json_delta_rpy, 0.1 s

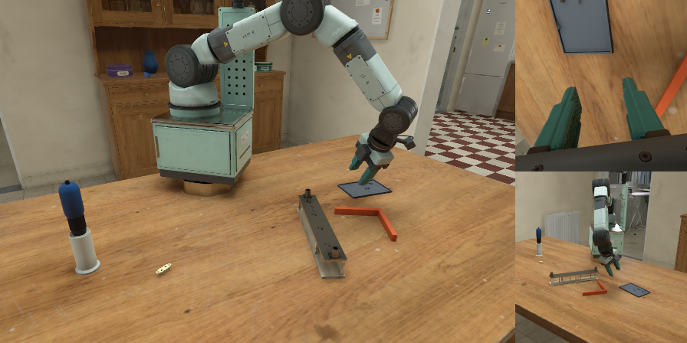R 14 479 101, -39 -26 -88, 73 49 -47, 45. Camera 911 387 472, -89 -21 -40, -24 97 2

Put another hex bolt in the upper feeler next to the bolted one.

{"arm": {"position": {"x": -13.8, "y": 8.8, "z": -2.5}, "rotation": {"roll": 0.7, "pitch": -4.6, "yaw": -2.0}}}
